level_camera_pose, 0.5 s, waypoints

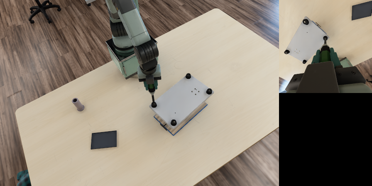R -47 768 543, 0 100 0, -100 0 -4, 31. Camera 1084, -11 83 55, 99 13 0
R488692386500600500400500496031

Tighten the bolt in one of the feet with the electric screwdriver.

R488696387500600500400500496000
